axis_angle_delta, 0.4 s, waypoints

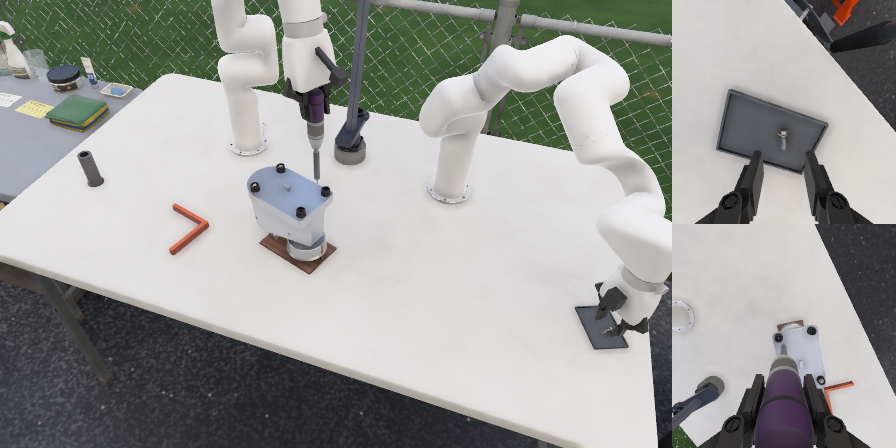R 401 52 432, 9 15 -98, 87 -50 0, 37. L 434 758 58, 0 -1 -100, 73 69 -1, 40. Camera 1255 409 1010, -66 -24 -71, -34 94 0

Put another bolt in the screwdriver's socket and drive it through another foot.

right position: -0.3 0.9 -0.1; rotation: 0.52 -0.81 0.28 0.1; gripper: 0.0
left position: 0.0 0.0 0.0
